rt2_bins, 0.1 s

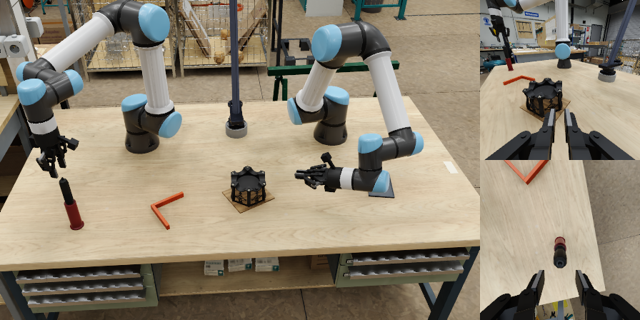R 546 -602 265, 1 2 -100, 97 -25 0, 47. L 478 213 131, -49 -84 -24, -86 50 -2, 13. Camera 1720 -78 1168, -79 4 -61, 6 100 -1

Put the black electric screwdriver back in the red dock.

1 128 128 128 128 128 128 116 128 128 128 128 128 128 215
